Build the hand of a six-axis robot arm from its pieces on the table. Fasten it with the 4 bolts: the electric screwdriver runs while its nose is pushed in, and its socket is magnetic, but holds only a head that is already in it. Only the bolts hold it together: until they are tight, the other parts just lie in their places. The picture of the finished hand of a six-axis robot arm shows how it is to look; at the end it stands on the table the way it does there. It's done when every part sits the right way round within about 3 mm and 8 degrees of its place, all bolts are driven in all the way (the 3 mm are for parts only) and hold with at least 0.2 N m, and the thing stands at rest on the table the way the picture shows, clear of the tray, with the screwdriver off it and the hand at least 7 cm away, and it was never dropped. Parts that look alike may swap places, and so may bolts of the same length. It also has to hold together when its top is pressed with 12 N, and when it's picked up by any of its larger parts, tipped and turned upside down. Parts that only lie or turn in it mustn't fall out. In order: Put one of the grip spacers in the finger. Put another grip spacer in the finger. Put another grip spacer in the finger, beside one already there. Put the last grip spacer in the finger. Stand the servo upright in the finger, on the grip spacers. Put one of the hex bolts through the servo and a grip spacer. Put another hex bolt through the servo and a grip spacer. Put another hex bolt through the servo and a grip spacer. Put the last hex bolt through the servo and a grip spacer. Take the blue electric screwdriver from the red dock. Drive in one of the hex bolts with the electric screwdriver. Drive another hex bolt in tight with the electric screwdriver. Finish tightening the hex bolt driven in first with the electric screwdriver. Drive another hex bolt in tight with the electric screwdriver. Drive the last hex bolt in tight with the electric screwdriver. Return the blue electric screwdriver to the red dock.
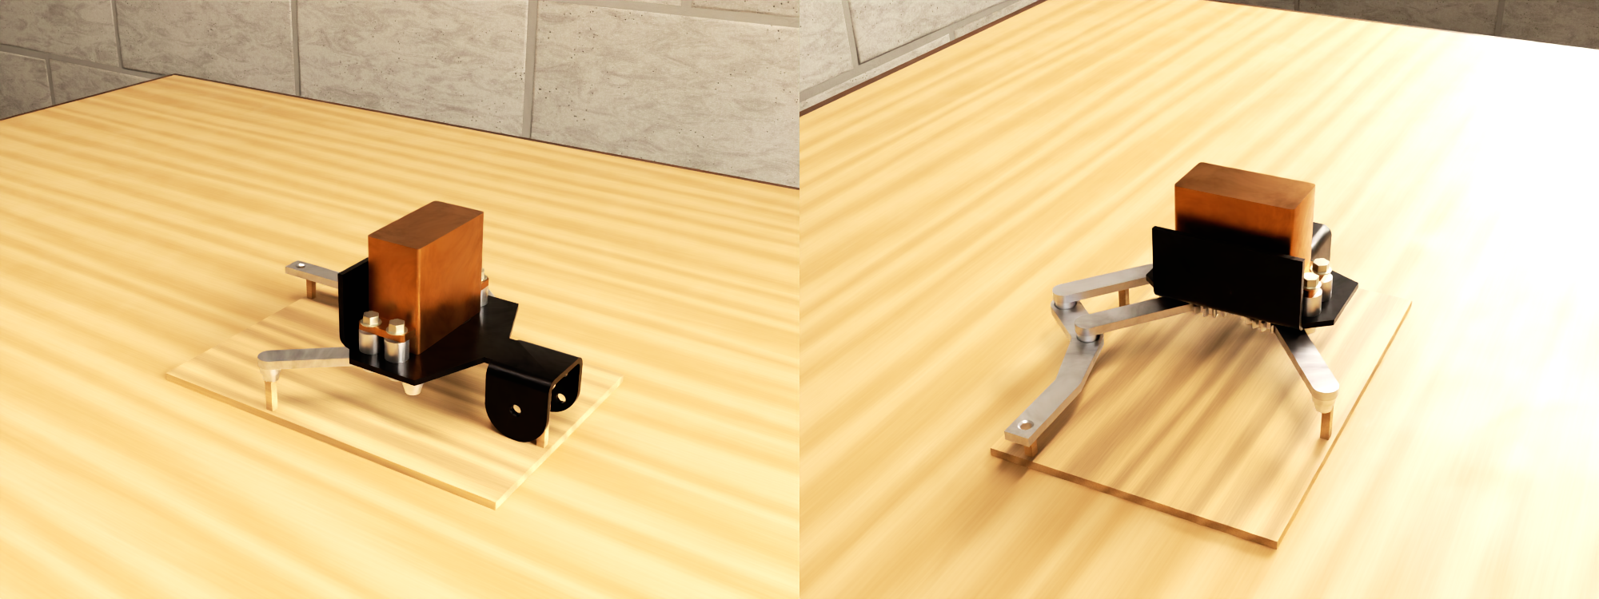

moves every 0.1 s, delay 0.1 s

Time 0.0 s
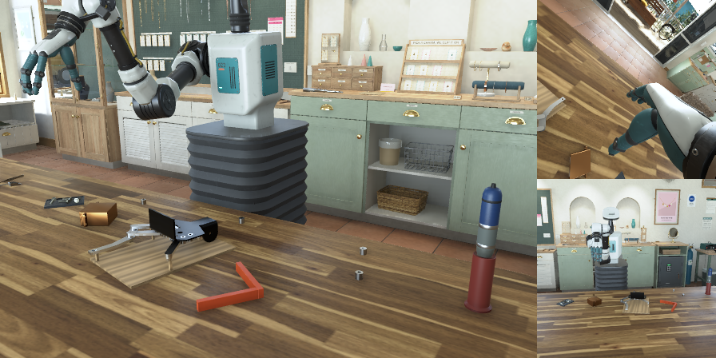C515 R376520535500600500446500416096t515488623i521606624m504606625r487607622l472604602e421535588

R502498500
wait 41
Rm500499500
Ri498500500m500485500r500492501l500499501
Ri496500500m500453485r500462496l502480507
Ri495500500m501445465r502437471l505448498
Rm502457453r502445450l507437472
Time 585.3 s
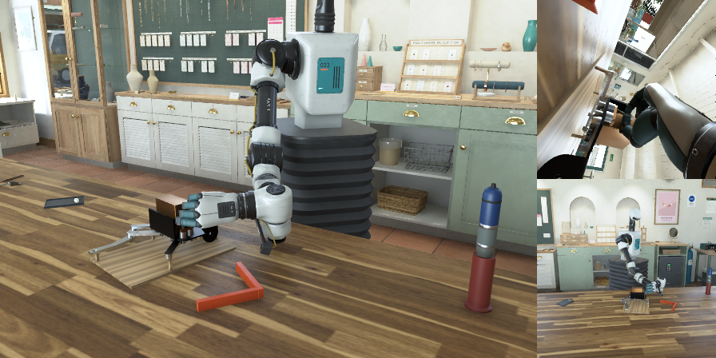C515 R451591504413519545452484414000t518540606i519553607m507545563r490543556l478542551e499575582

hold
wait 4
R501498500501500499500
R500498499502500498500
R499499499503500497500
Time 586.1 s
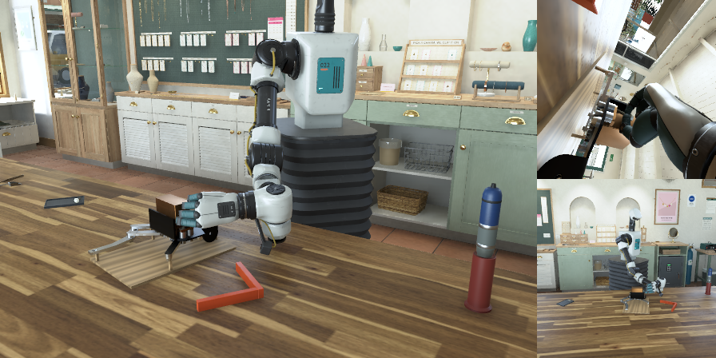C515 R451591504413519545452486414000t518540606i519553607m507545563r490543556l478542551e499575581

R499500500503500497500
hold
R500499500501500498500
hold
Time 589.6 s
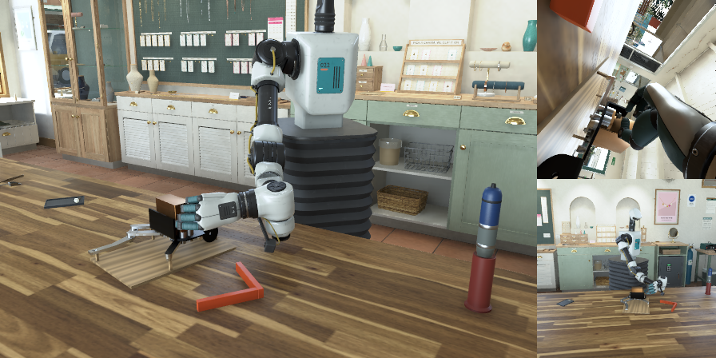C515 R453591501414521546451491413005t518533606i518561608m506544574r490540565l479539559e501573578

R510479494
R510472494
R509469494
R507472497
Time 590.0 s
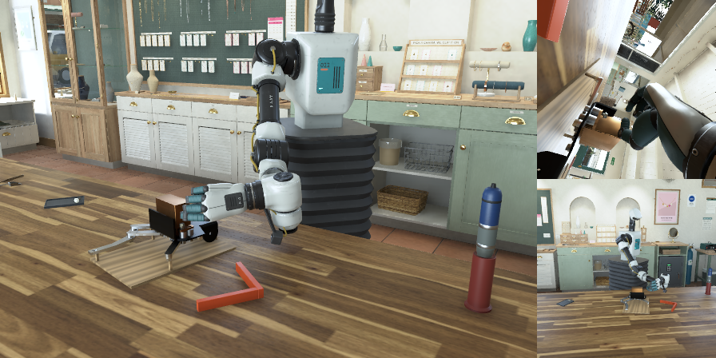C515 R457582498414521546451491413005t518533606i518561608m506543574r490540566l479539559e504570575

R505478499
R503487501
R502492500
R501496501
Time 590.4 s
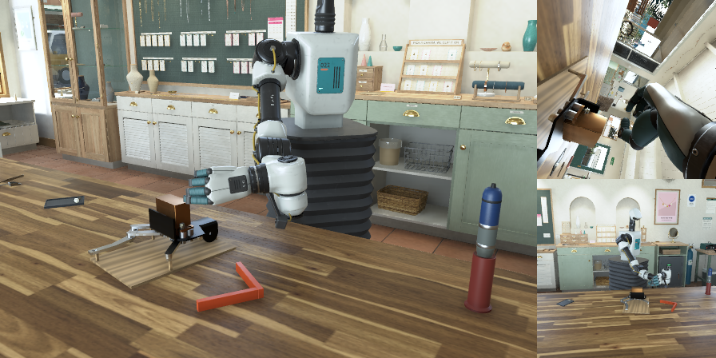C515 R459575497414521546451491413005t518533606i518561608m506543574r490540566l479539559e504570574

hold
hold
hold
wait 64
R502498502500497499500
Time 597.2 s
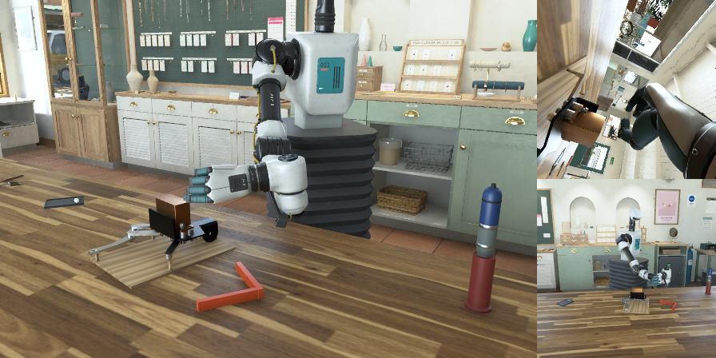C515 R459575497414521546451491413005t518533606i518561608m506543574r490540566l479539559e504570574

R503499505500494497500
R505500508500491494500
R507500509501488491500
R508500510501486490500
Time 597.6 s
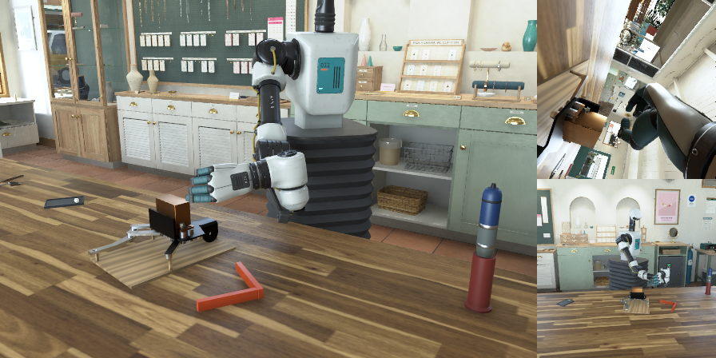C515 R460576499411527538460494409005t518533606i518561608m506543574r490540566l479539559e504575581

R508500512500485489500
R509501512500484489500
R509502511501484489500
R508502511501485489500
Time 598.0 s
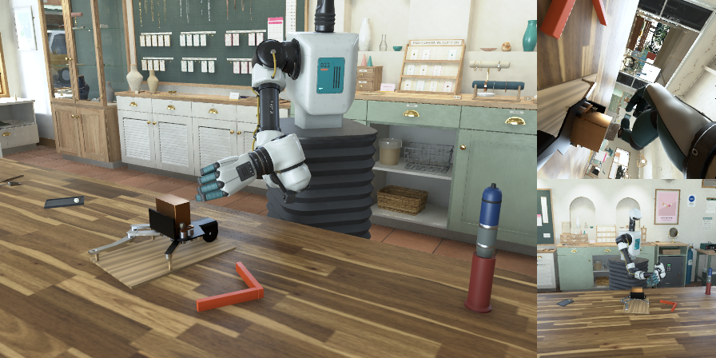C515 R463577502410541517481500402005t518533606i518561608m506543574r490540566l479539559e502581592

R507501511501485489500
R507501511500485489500
R508501512500485489500
R508502512501485489500
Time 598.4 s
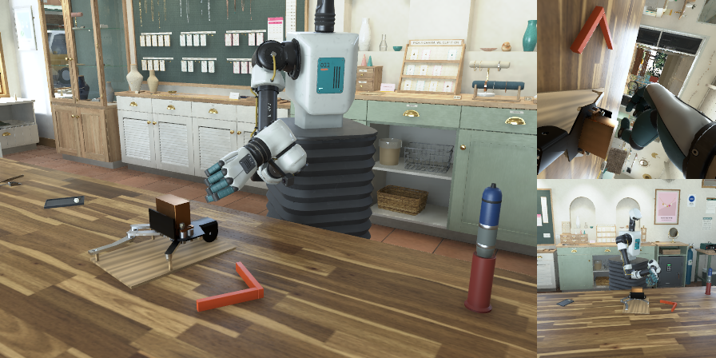C515 R466579506417555498504503400005t518533606i518561608m506543574r490540566l479539559e497585601

R508502511501485489500
R507501511501485488500
R507501510501484488500
R507501509500484489500
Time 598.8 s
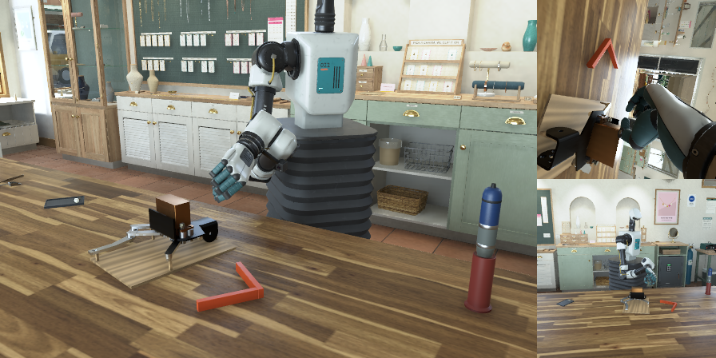C515 R470581509429568482526502403005t518533606i518561608m506543574r490540566l479539559e486586608

R507502509500484489500
R506502509502485489500
R506501509503485489500
R507501509505485490500
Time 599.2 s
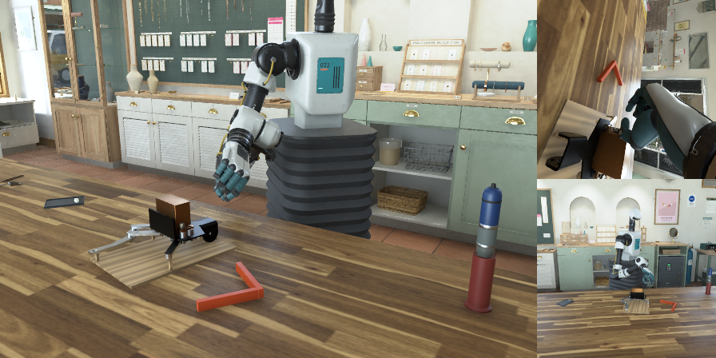C515 R473583512446578469547498412005t518533606i518561608m506543574r490540566l479539559e464580615

R508502508507484492500
R509502508509485494500
R509502508510485495500
R508501507511485495500
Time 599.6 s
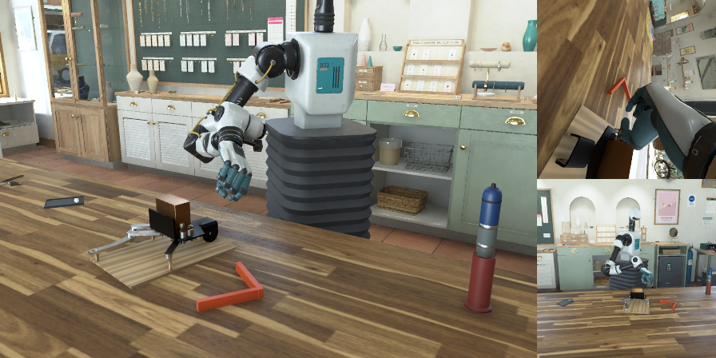C515 R477585516461586467566501425005t518533606i518561608m506543574r490540566l479539559e444565616

R507501506511485495500
R507502506511484495500
R508503506510484495500
R507503506510485495500
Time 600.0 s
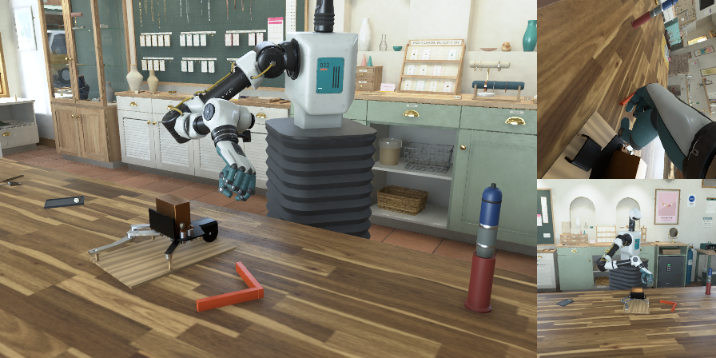C515 R480586520474593474582507442005t518533606i518561608m506543574r490540566l479539559e432549612

R507503506511485495500
R507503506511485495500
R508503505511485495500
R509503506510484495500
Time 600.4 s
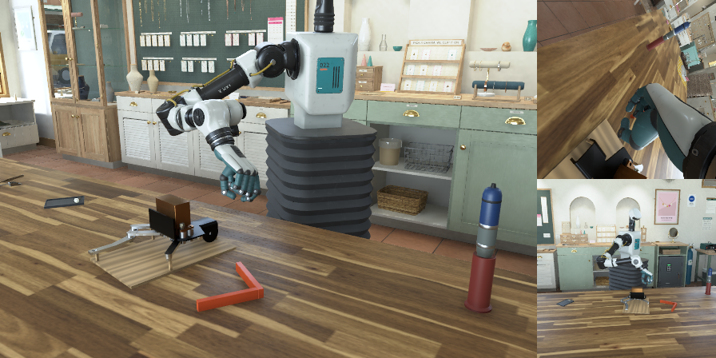C515 R483588523485598484593508463005t518533606i518561608m506543574r490540566l479539559e434549607

R509503507510484496500
R509502508511484496500
R509502508511485496500
R508502507510486496500
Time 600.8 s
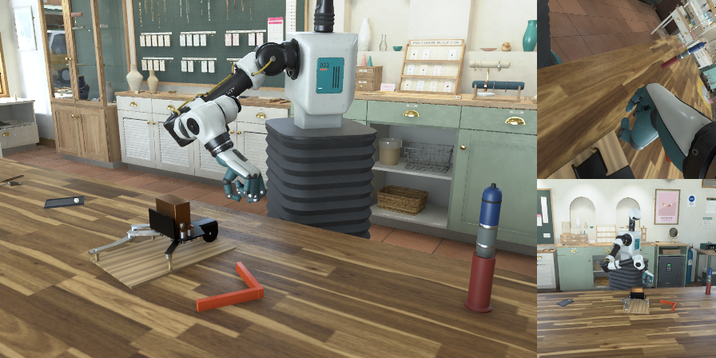C515 R487590526494600497599506487005t518533606i518561608m506543574r490540566l479539559e442557600

R507502506509487496500
R506501505507489497500
R505500505505492498500
R504499504504495499500
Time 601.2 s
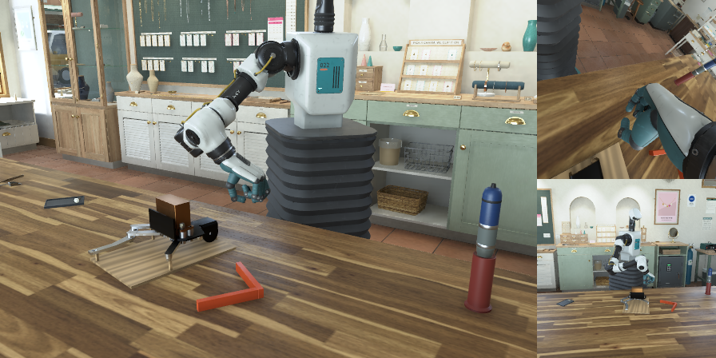C515 R490591528499600508600501505005t518533606i518561608m506543574r490540566l479539559e450562595

hold
hold
hold
hold
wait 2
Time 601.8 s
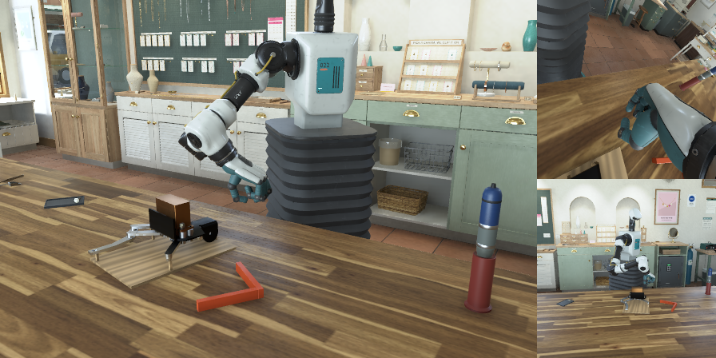C515 R490592529499599511600500508005t518533606i518561608m506543574r490540566l479539559e451563594

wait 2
B500499500
B498498500
B496495500
B494492500
B492489500
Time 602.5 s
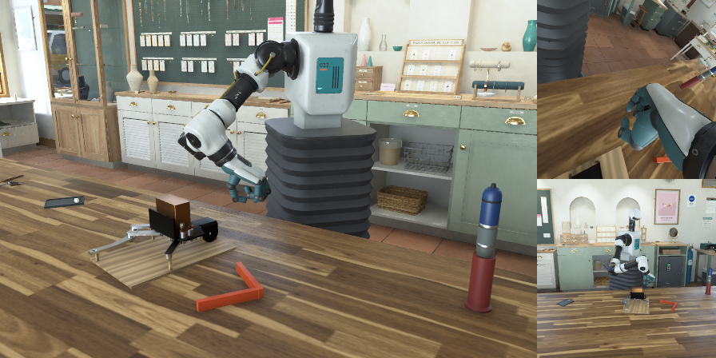C515 R489592530499599511600500508005t518533606i518561608m506543574r490540566l479539559e448562595

B490487500
B488485500
B486482500
R501498501 B485480501
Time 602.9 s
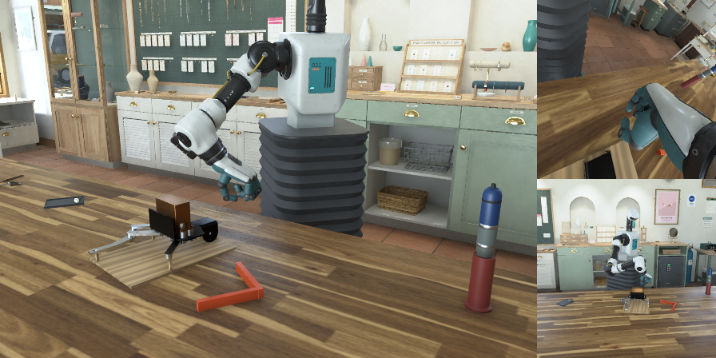C515 R482592533499599511600500508005t518533606i518561608m506543574r490540566l479539559e441562598

B483477501
B481475500
B480473500
B478472500
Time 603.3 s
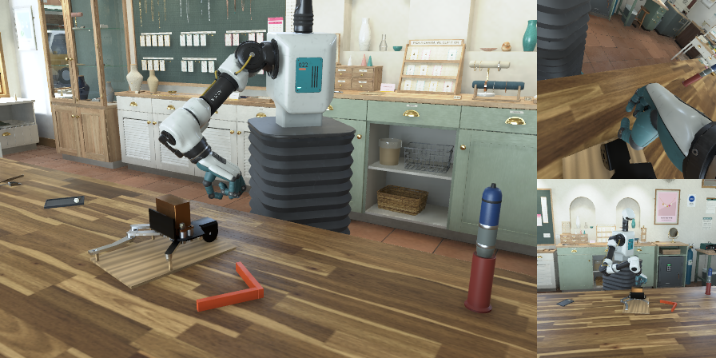C515 R471592538499599511600500508005t518533606i518561608m506543574r490540566l479539559e429562603

B477470500
B476468501
B474466501
B473465500
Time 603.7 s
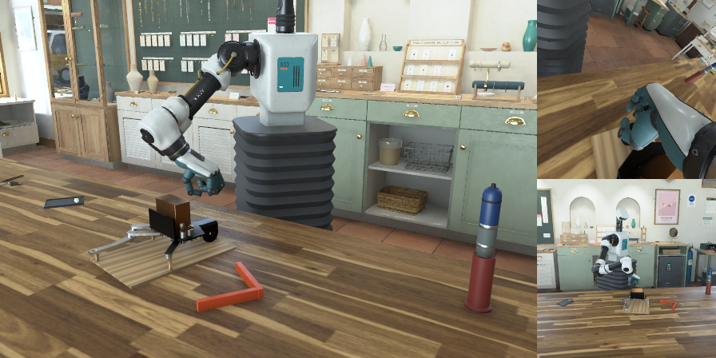C515 R456592544499599511600500508005t518533606i518561608m506543574r490540566l479539559e414562610

B472463500
B471462501
B471462501
B470461500
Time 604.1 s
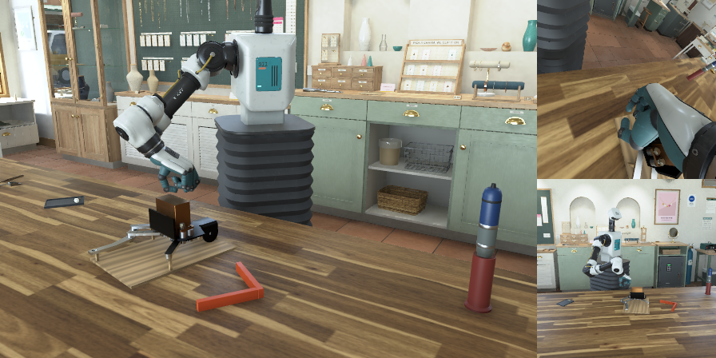C515 R438592553499599511600500508005t518533606i518561608m506543574r490540566l479539559e396562618

B470460500
B470460500
B469459501
B469459501
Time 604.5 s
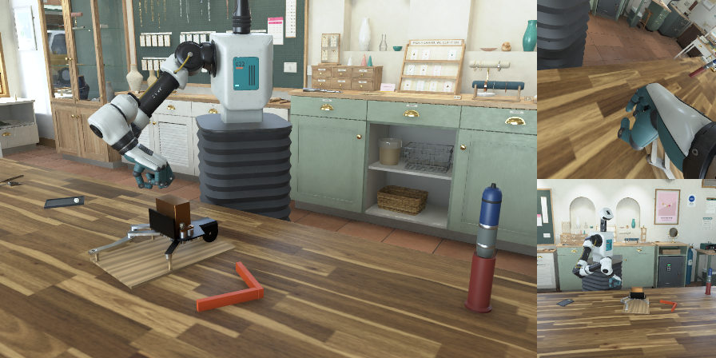C515 R419592561499599511600500508005t518533606i518561608m506543574r490540566l479539559e377562627

B469459501
B469460500
B470460500
B471461500
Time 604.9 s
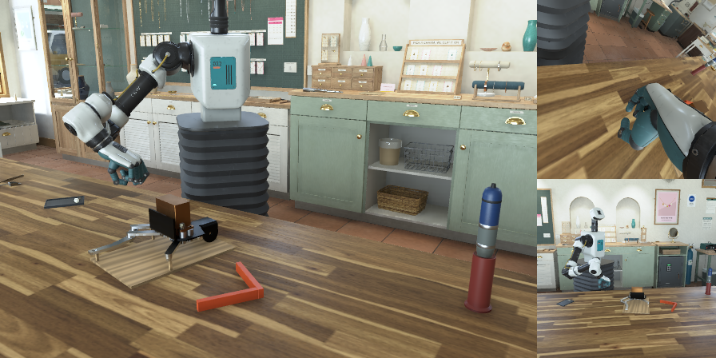C515 R399592570499599511600500508005t518533606i518561608m506543574r490540566l479539559e358562635

B471462501
B471463501
B472464500
B473464500
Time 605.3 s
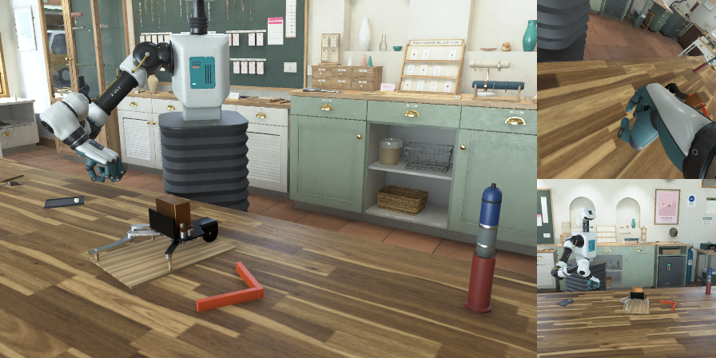C515 R381592578499599511600500508005t518533606i518561608m506543574r490540566l479539559e340563643

B475466500
B476468501
B477470501
B478472500
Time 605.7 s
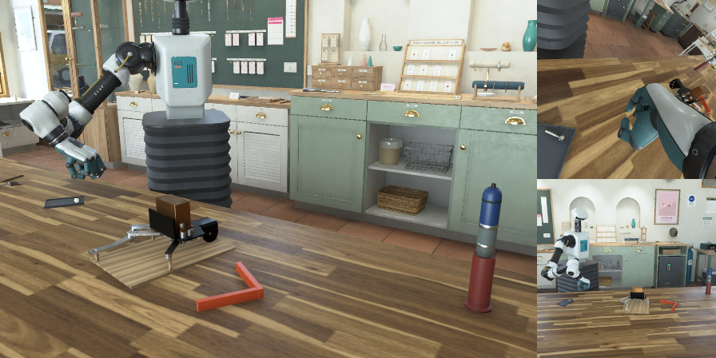C515 R365592585499599511600500509005t518533606i518561608m506543574r490540566l479539559e324563650

B480474500
B482476500
B483478500
B485479500
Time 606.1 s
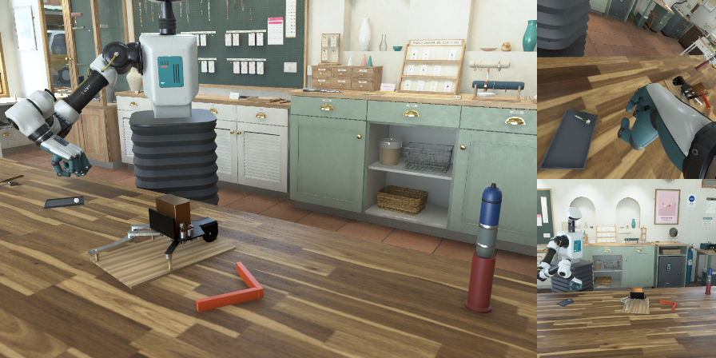C515 R353591591499599511600500509005t518533606i518561608m506543574r490540566l479539559e312563656

B487482501
B489485501
B490488500
B492490500
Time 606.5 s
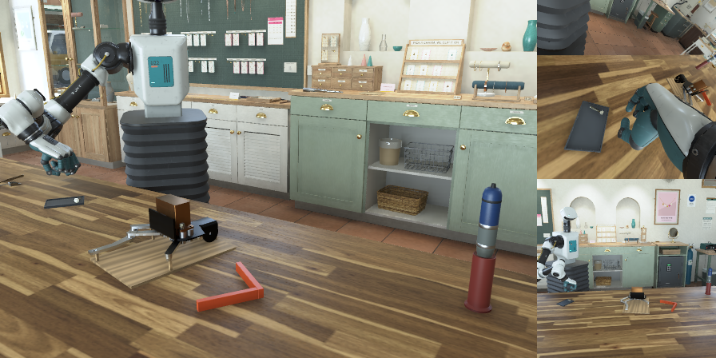C515 R345592594499599511600500509005t518533606i518561608m506543574r490540566l479539559e304563659

B494492500
B496495500
hold
hold
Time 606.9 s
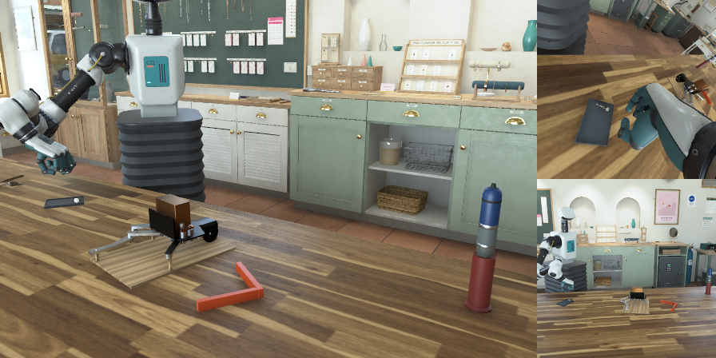C515 R341592596499599511600500509005t518533606i518561608m506543574r490540566l479539559e302563660

hold
hold
hold
hold
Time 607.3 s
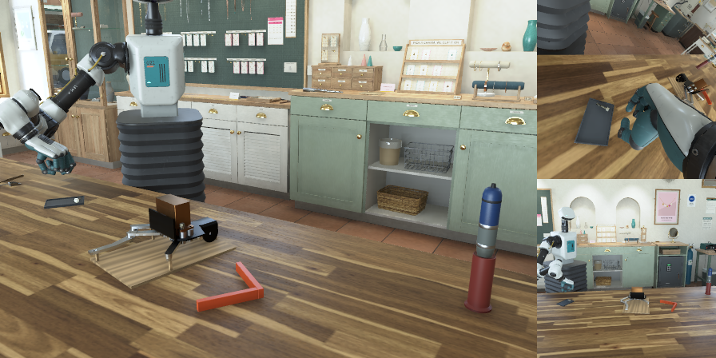C515 R342592596499599511600500509005t518533606i518561608m506543574r490540566l479539559e302562660

hold
hold
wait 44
R503502503
R507508505
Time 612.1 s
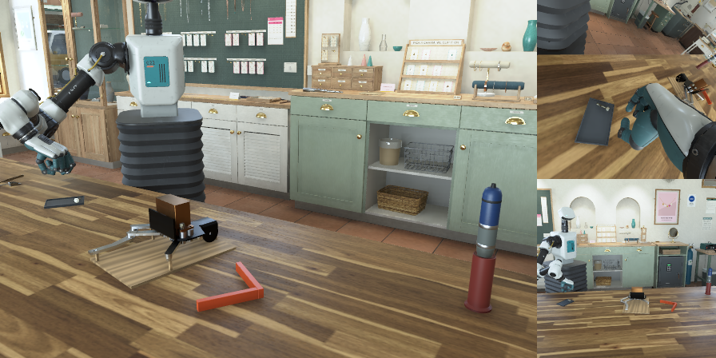C515 R342592596499599511600500509005t518533606i518561608m506543574r490540566l479539559e302563660

R512516508
R515522510
R515524511
R513523511500499500500
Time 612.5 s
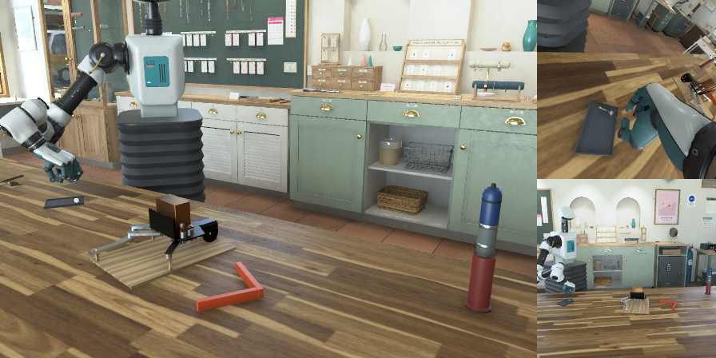C515 R347601599499599511600500509005t518533606i518561608m506543574r490540566l479539559e307569664

R509521509
R505518507
R502514505
R501512504
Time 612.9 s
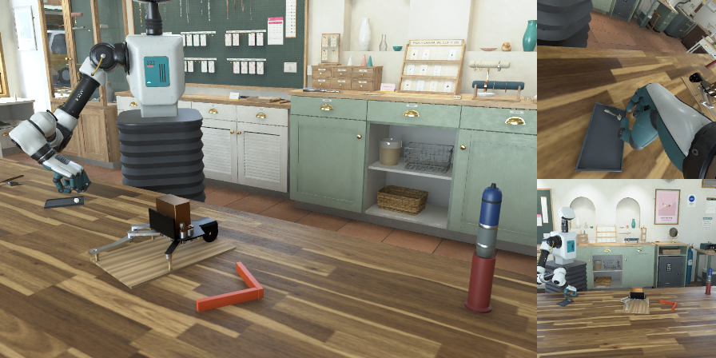C515 R349609602499599511600500510005t518533606i518561608m506543574r490540566l479539559e311573668

R501508503
hold
hold
hold
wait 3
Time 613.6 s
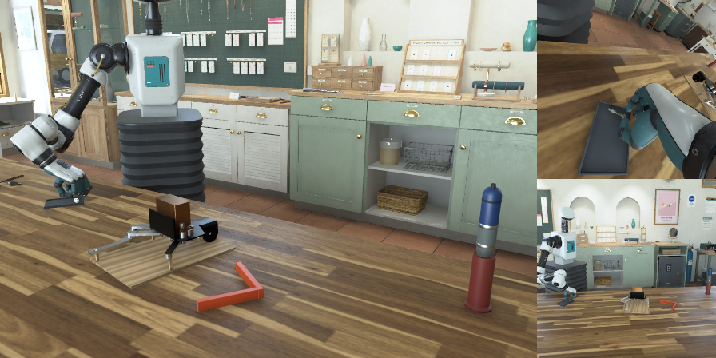C515 R349612603499599511600500509005t518533606i518561608m506543574r490540566l479539559e311574669

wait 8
R500499500
R501502500500501500500
R501506500499503500500
R501507501499504500500
R501505501500504500500
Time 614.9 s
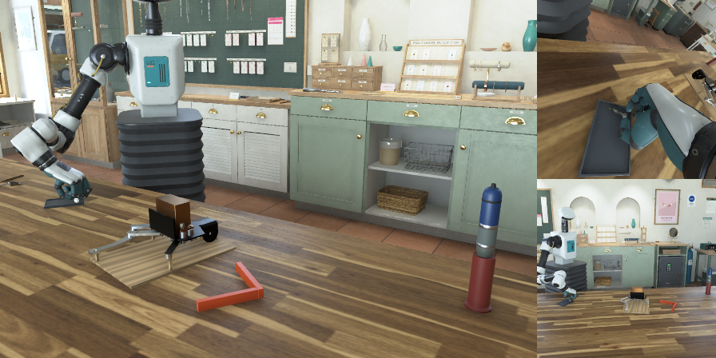C515 R349614603499599510600500506005t518533606i518561608m506543574r490540566l479539559e312575670

R499502500500507500500
R496501500500511500500
R495500502500513500500
R496499502500513500500
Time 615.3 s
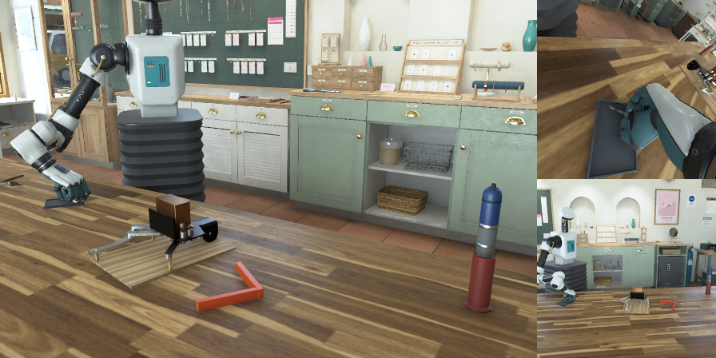C515 R348616603501599511600500492005t518533606i518561608m506543574r490540566l479539559e307573674

R496499502500513500500
R496499502500513500500
R497500502499513500500
R497499502499513501500
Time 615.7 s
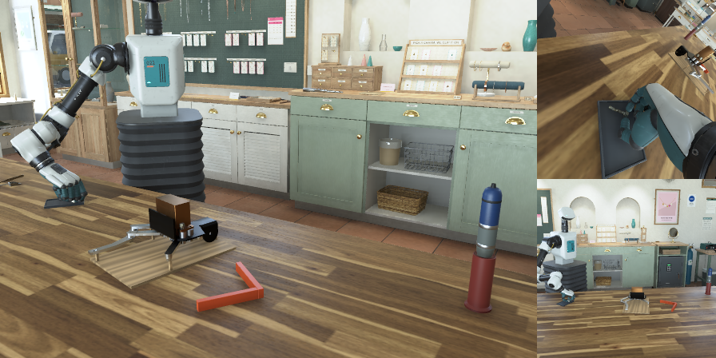C515 R346616603503599510596500473005t518533606i518561608m506543574r490540566l479539559e301570679

R497499502500512500500
R497499502500511500500
R500500504500508500500
R503499505500504500500
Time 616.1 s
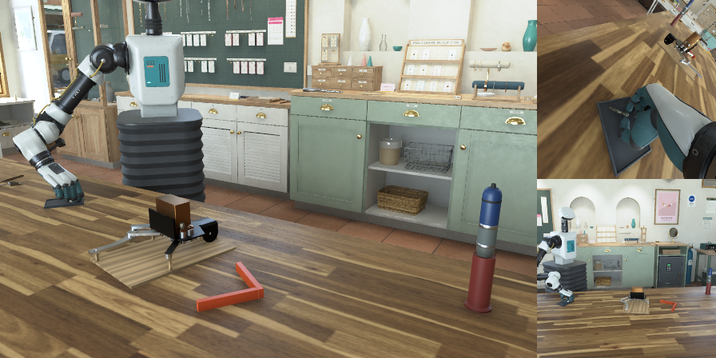C515 R345616604504599510591500459005t518533606i518561608m506543574r490540566l479539559e297568683

R505499505
R504499505
hold
hold
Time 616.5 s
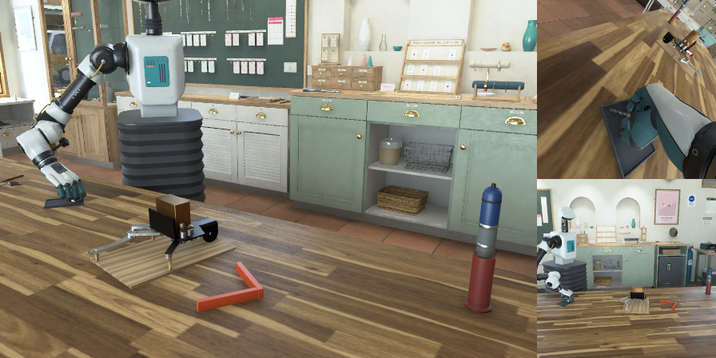C515 R346616606504599510591500458005t518533606i518561608m506543574r490540566l479539559e297568685

hold
hold
hold
hold
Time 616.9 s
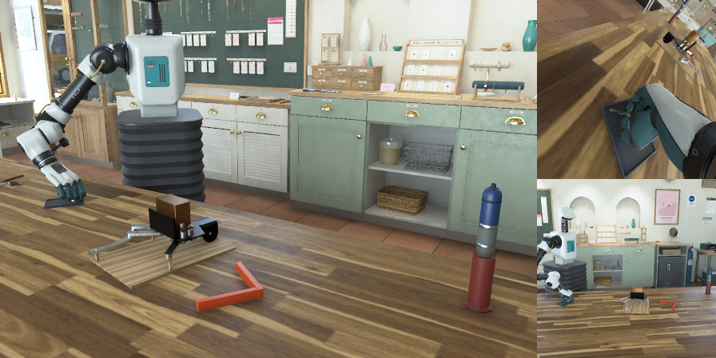C515 R346616606504599510591500458005t518533606i518561608m506543574r490540566l479539559e297568685

hold
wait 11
R502499501500499500500
R503498501500494500500
R503498502500490500500
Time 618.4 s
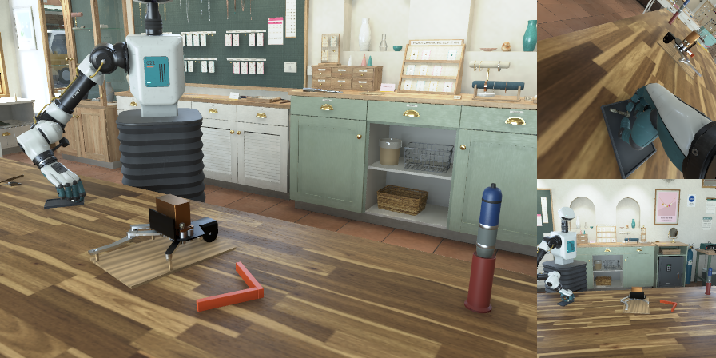C515 R346616606504599510591500459005t518533606i518561608m506543574r490540566l479539559e298568684

R502498502500489501500
R502499502500489500500
R502499503500488500500
R501499500500500500500
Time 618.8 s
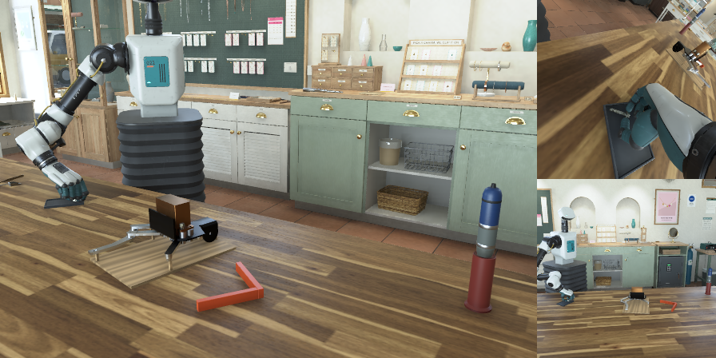C515 R347616607503599510597500475005t518533606i518561607m506543574r490540566l479539559e300570681

hold
hold
hold
hold
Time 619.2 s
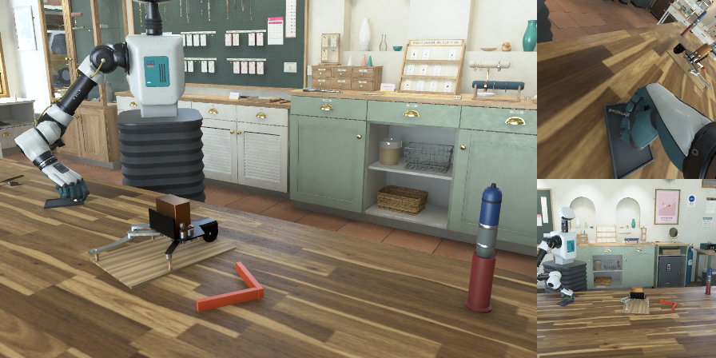C515 R347616606503599510596500472005t518533606i518561608m506543574r490540566l479539559e300570682

Ri499500500
Ri499500501
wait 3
Rt500503500i500497499
Rt500502499m500500499r500500499
Rt500504499i501496498m500500497r500500497l500500497
Rl501500497
Ri500497499m500500497r500500497
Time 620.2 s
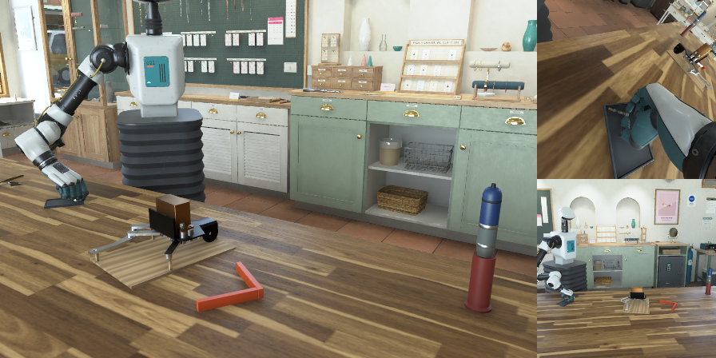C515 R347616606503599510596500472001t518535605i518559607m506543572r490540564l479539558e300570682

R501499501i500498499m500500497r500500497l501501498
R501500501t500502499m500500497l500500498
Ri500497499m500500497r500500497l500500498
Rm500500497r500501497l500500498
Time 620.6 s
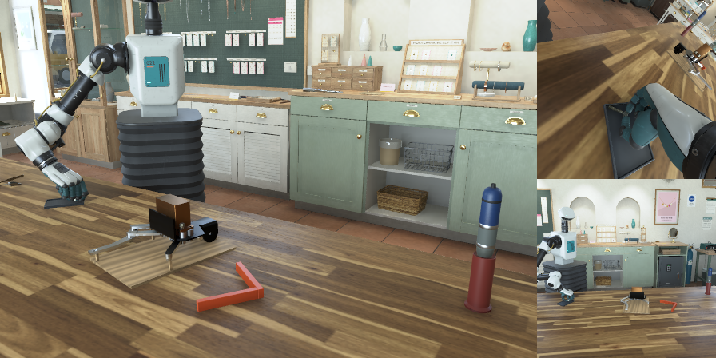C515 R347616606503599510596500472000t517536605i519558607m506543569r490540561l479540555e300570682

R500501501m500500497
Rt500503499m500501498r500501498
R500500501m500501498r500501498l500501499
hold
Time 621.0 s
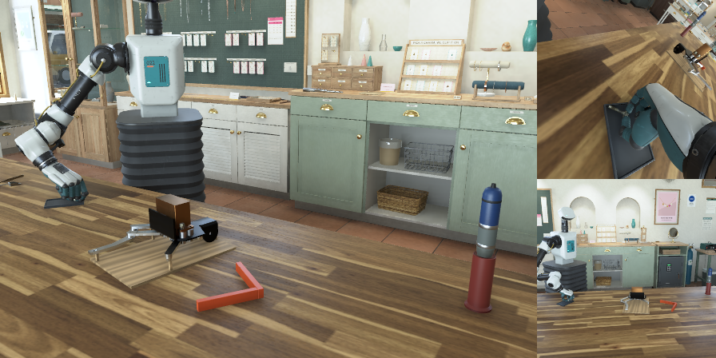C515 R347616606503599510596500472000t517536605i519557607m506544565r490541558l479540553e299569682

R501500501t501503499r500501499
hold
hold
hold
